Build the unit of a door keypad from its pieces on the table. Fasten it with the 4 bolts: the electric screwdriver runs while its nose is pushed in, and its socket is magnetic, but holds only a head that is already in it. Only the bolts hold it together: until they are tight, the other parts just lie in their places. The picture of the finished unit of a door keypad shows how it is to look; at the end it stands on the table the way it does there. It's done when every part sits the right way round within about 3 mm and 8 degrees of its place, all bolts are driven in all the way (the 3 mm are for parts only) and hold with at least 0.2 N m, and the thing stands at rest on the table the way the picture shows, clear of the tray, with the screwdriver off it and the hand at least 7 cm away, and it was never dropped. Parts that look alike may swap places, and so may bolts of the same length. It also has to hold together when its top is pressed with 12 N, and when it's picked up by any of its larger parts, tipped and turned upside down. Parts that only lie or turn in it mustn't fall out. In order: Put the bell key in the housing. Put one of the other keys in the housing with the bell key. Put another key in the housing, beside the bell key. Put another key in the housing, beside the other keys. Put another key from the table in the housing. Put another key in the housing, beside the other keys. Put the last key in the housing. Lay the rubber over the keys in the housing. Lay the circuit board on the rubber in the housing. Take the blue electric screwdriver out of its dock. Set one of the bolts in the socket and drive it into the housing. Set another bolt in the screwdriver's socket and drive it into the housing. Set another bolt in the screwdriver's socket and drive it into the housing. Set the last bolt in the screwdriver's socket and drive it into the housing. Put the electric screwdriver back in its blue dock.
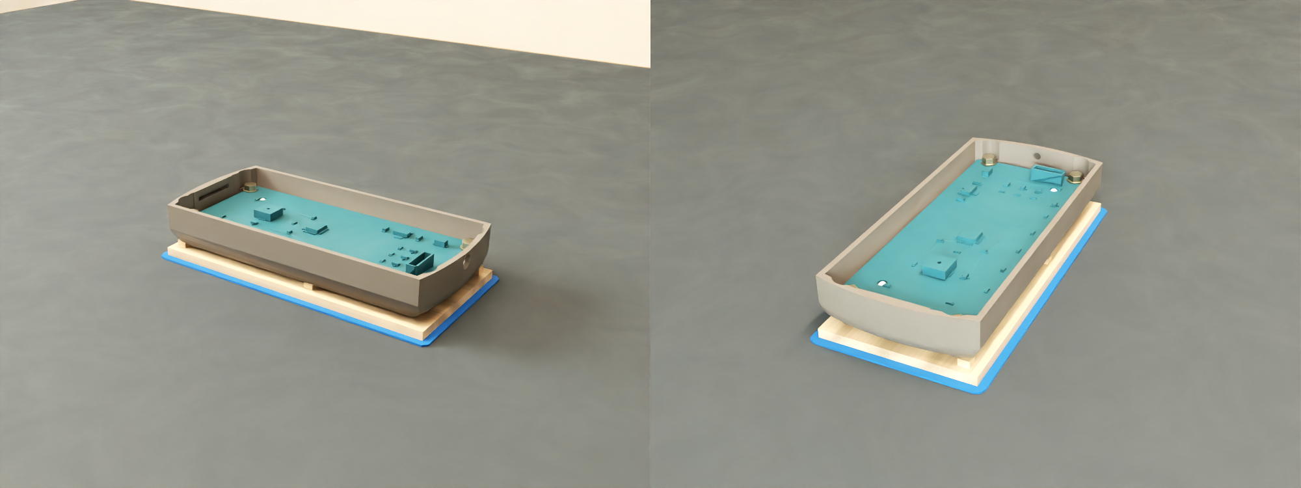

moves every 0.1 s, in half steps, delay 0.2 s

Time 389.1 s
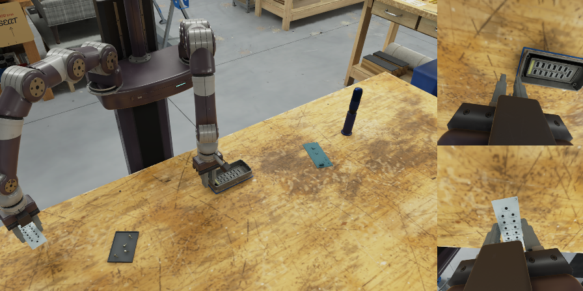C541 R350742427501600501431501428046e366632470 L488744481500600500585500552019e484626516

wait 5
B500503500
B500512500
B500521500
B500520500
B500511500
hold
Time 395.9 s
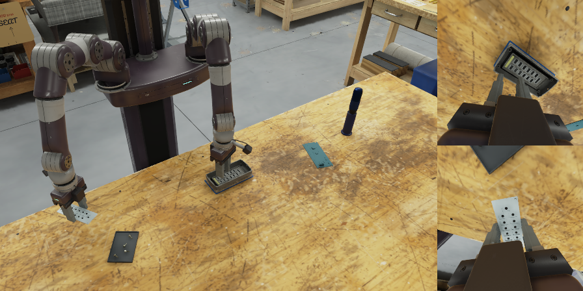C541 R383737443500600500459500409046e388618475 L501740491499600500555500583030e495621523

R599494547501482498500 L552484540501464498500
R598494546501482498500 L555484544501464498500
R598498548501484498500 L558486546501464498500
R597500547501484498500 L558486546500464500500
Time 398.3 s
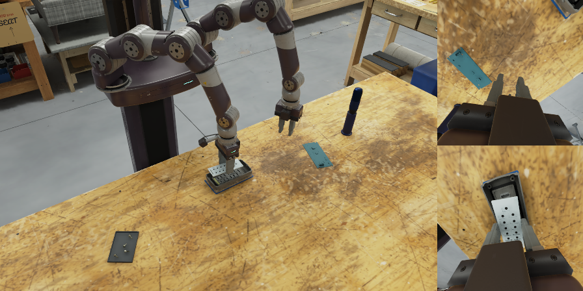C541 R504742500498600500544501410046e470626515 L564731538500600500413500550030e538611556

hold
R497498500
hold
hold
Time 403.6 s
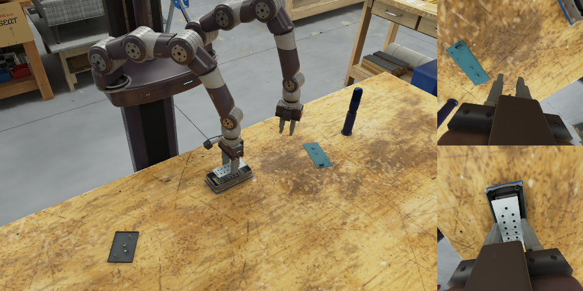C541 R508744501499600501553501415046e471629516 L565732539500600500408500540030e539612556

R495528497
R497528498 L497498500
R496522499
R497510500498500499500
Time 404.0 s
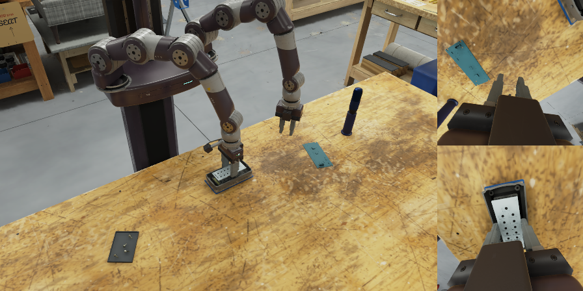C541 R508747501499600501553501415046e472632516 L565732539501600500408500540030e539612556

hold
hold
hold
hold
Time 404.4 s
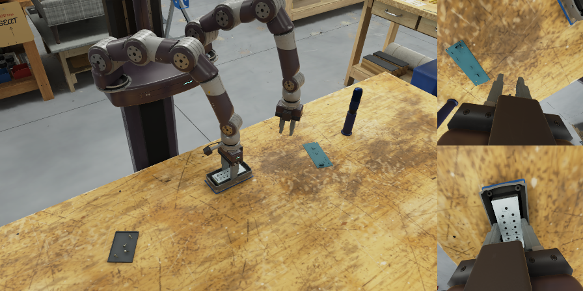C541 R507750501499600500553501415046e473634516 L565732539501600500408500540030e539612556

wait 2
R497500500
R498500499
R498500499
R497502500
R497504500
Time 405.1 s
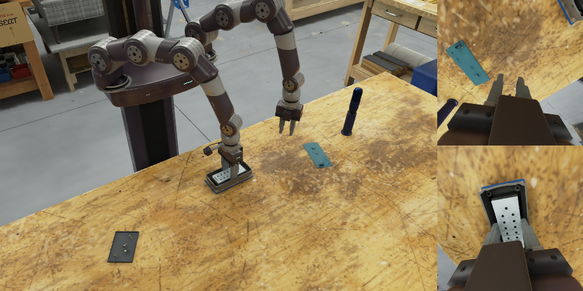C541 R508751500499600500553501415046e473635516 L565732539501600500408500540030e539612556

R497504500
R497502500
R497504500
hold
hold
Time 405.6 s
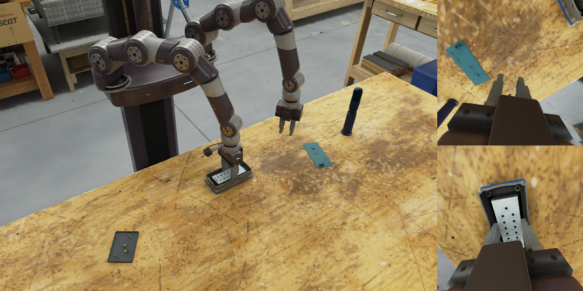C541 R508751500499600500553501415046e473636516 L565732539501600500408500540030e539612556

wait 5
R499502502
R498500503
hold
hold
R499500502
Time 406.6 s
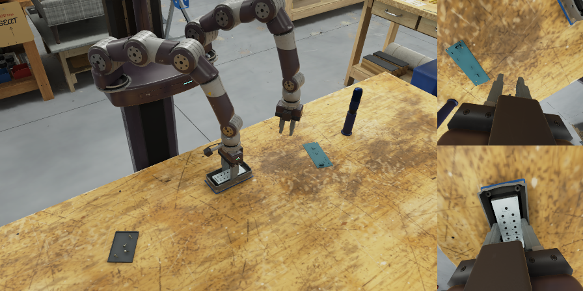C541 R508751500499600500553501415046e473636516 L565732539501600500408500540030e539612556

hold
hold
hold
R496498499
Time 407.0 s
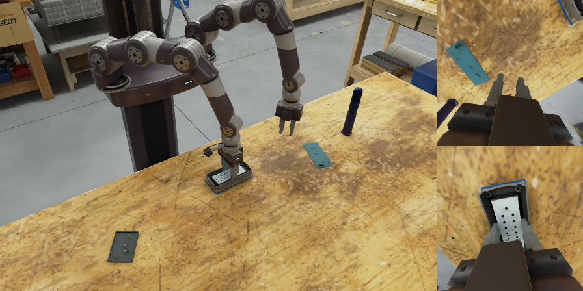C541 R508752501499600500553501415046e473636516 L565732539500600500408500540030e539612556

hold
R497500500
hold
R497502500
hold
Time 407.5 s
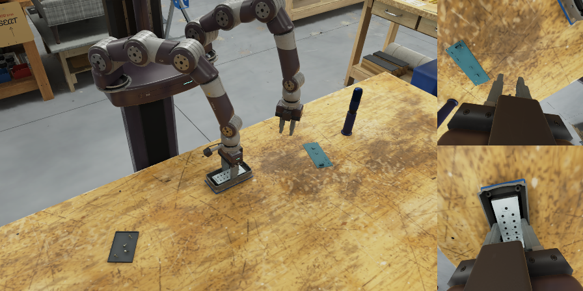C541 R508752500499600500553501415046e473636516 L565732539500600500408500540030e539612556

hold
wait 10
R497502500500500500514
hold
hold
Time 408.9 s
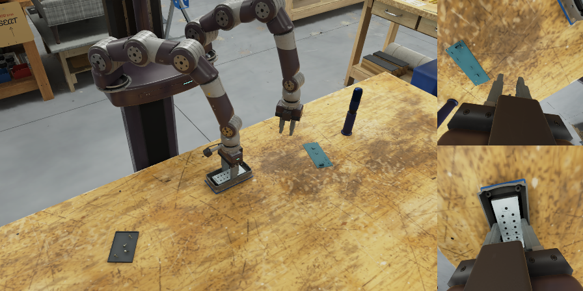C541 R508752500499600500553500415046e473636516 L565732539501600500408500540030e539612556

R497500500500500500495
R498500499
hold
R498500499
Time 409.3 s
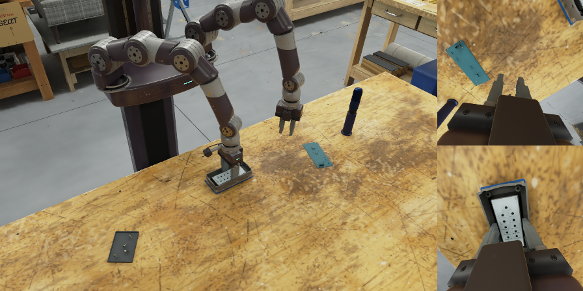C541 R508752500500600500553500415053e473636516 L565732539501600500408500540030e539612556

hold
R497500500
hold
R496500502
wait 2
R498496503
R499492502
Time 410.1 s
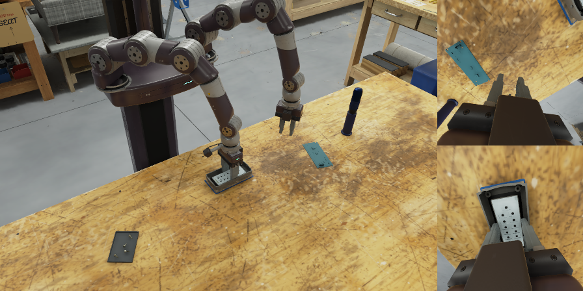C541 R508752500500600500553500415048e473636516 L565732539500600500408500540030e539612556

R500476500
R498460499500500500532
R497454500
R497456500
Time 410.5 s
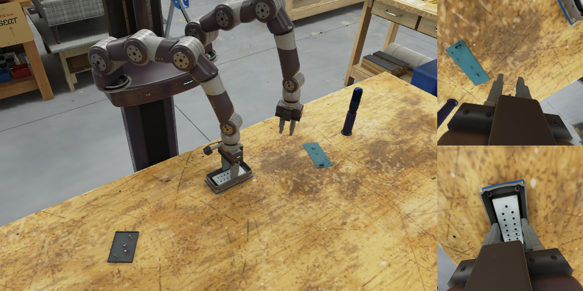C541 R508749500499600500553500415048e472634516 L565732539500600500408500540030e539612556

R500470500
hold
hold
hold
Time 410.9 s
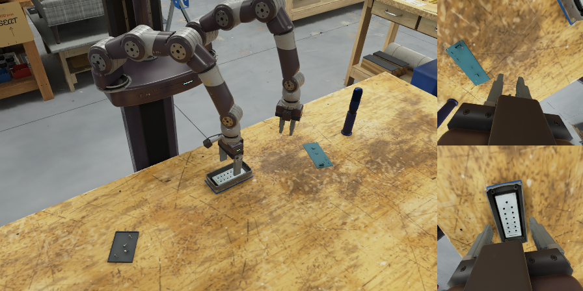C541 R508742500500600500553500415080e471627517 L565732539500600500408500540030e539612556

hold
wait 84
L503492500500494500500
L516482499500480500500
L536484498500468500500
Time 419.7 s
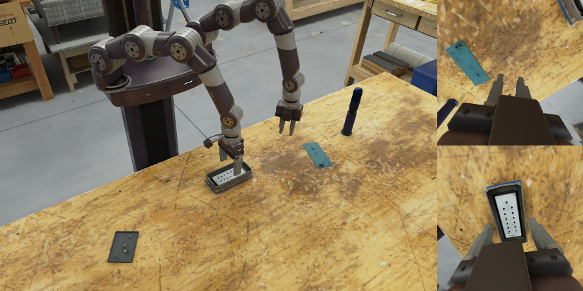C541 R508742500499600500553500415080e471627517 L565732539500600500408500540030e539612556

L561500497500464500500
R497498500 L581518494500464500540
L587534491500466500500
L587544491498466499500
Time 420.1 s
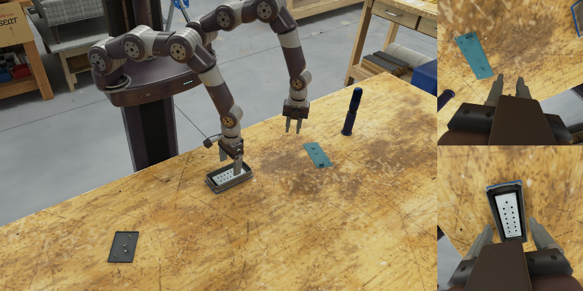C541 R508742500499600500553500415080e471627517 L573730538500600500402500520030e542614558

L581554494500464497500
L564554497500466497500
L542548496500470497500
L521534498500478497500
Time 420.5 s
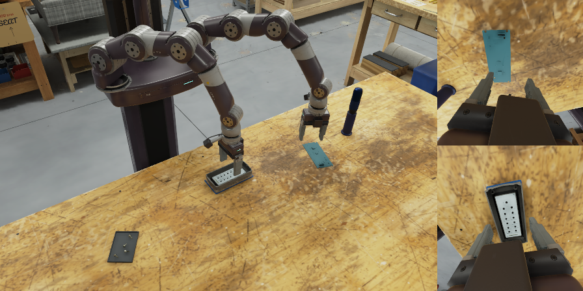C541 R508742500499600500553500415080e471627516 L592740537499600500400499494070e550632559

L508516499498488496500
L500502500
hold
hold
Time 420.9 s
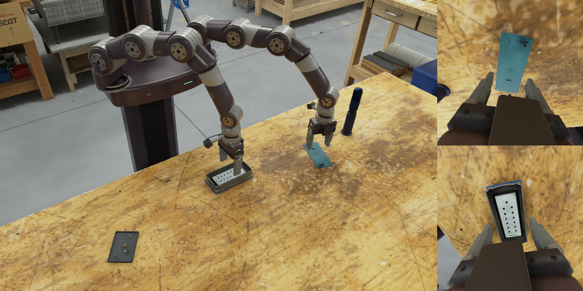C541 R508742500499600500553500415080e471627516 L599748536500600500402500478070e552643560

hold
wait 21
L496504509500500500460
L491518526500502500460
L489526532500502500462
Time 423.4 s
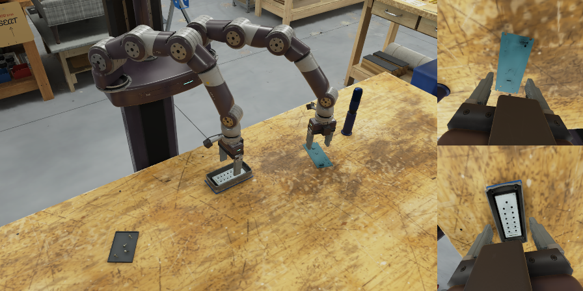C541 R508742500499600500553500415080e471627516 L599748536500600500403500478070e552643560

L490524527
L493522517
L495518507
L498512503
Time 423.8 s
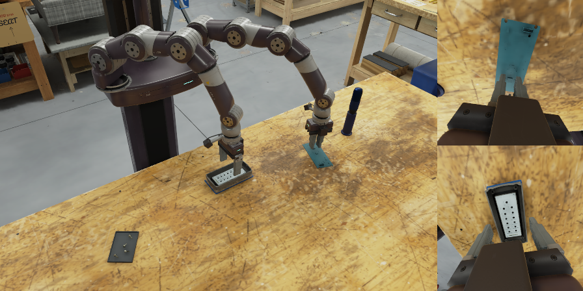C541 R508742500499600500553500415080e471627516 L597752541500600500402500479021e554644562

L499504502
hold
hold
L497498500500500500479
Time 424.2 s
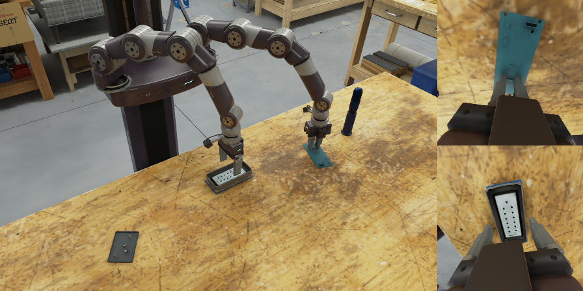C541 R508742500499600500553500415080e471627516 L597756542500600500402500479021e554647562

hold
hold
hold
L499496502
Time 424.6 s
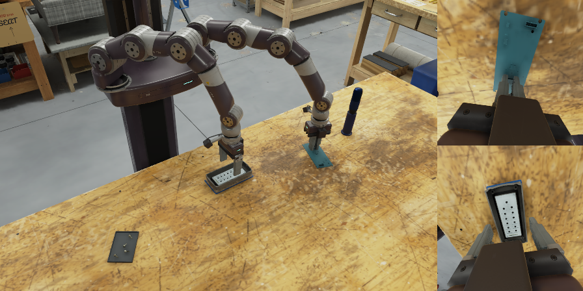C541 R508742500499600500553500415080e471627516 L597756542500600500402500479012e554647562

L500482500
L498466499
L497450500
L496444502
L497452500
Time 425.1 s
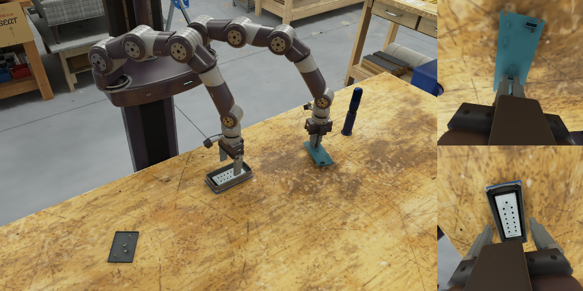C541 R508742500499600500553500415080e471627516 L597751542500600500402500479012e554644562

L497466500
L497482500
hold
L497496500
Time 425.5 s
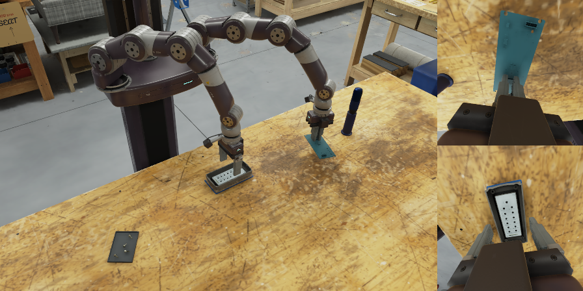C541 R508742500499600500553500415080e471627516 L597743542500600500402500479012e553635563

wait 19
R496496499 L497496500500498500500
R481488492 L493492500500484500500
R465480480 L488488496500470500500
R443476466 L476484493500466500500
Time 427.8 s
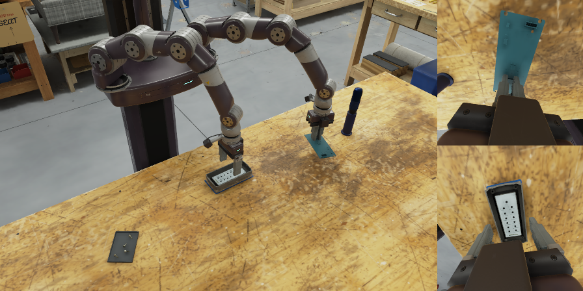C541 R508741500499600500553500415080e471627516 L597742542500600500402500478012e553635563

R424476455 L465484487500464500500
R413480450 L457484481500464500500
R413484450 L452486478500464500500
R412484451500500503500 L443492474500464500500
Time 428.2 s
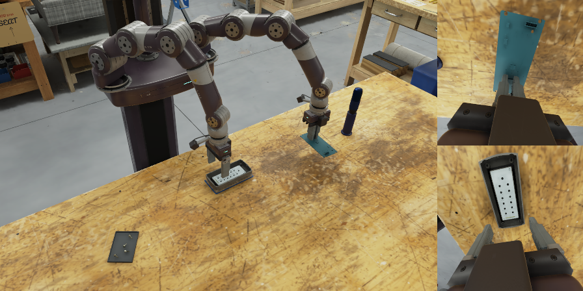C541 R495736492500600500553500415080e465620511 L592740540500600500412500452012e551630561

R408484449 L434494468500464500500
R407488451 L426494466499464502500
R406490452 L421492466499464502500
R407490451 L417490465499464502500
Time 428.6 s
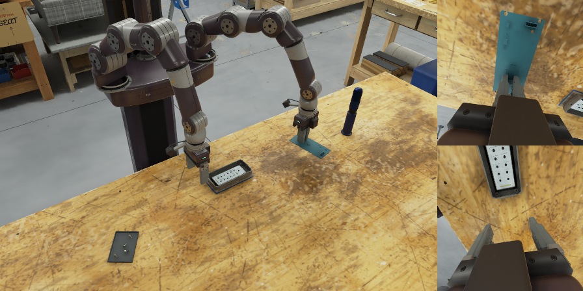C541 R478734483500600501553501415080e455614502 L581738535501600500426501433012e546625556

R410488450 L415490464500464500500
R410490450 L414494463502464501500
R410490450 L413498460499464502500
R410492448 L413502460499464502500
